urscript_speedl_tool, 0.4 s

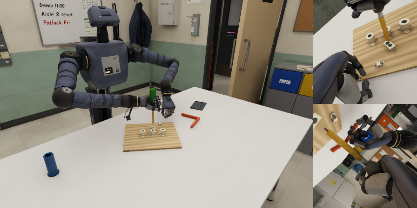R 35 455 979, 92 8 -39, 38 16 91, 0, tips 36 65 102, 19 35 73, 5 33 72, -9 29 69, -21 28 68. L 49 584 1098, -16 99 -6, -33 0 94, 4, tips 18 -33 106, 18 -61 108, 6 -44 74, -10 -40 66, -21 -39 59. Camera 624, 0 41 91, 100 0 0

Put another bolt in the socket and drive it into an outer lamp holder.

speedl(in_tool([0.000, 0.000, 0.000, 0.00, 0.00, 0.00]), a=5) # right
rq_move(255) # right
set_thumb([0.000, 0.000, 0.000]) # right
set_index([0.000, 0.000, 0.000]) # right
set_middle([0.001, 0.000, 0.002]) # right
set_ring([0.000, 0.000, 0.000]) # right
set_little([0.000, 0.000, 0.000]) # right
speedl(in_tool([0.000, 0.000, 0.000, 0.00, 0.00, 0.00]), a=5) # left
rq_move(246) # left
set_thumb([0.000, 0.000, 0.000]) # left
set_index([0.000, 0.000, 0.000]) # left
set_middle([0.000, 0.000, 0.000]) # left
set_ring([0.000, 0.000, 0.000]) # left
set_little([0.000, 0.000, 0.000]) # left
